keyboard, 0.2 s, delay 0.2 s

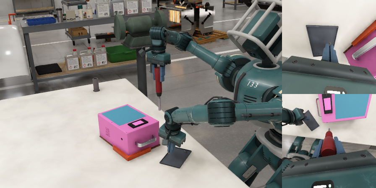R 58 502 1428, -2 100 -2, -68 0 74, 34. L 95 782 1252, -4 95 30, -79 -22 58, 2. Base. Camera 833, -2 38 93, 100 5 0

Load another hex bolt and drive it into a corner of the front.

R> d7 r2 s38 x34 L> a1 r8 w2 i6 e13 j8 x2
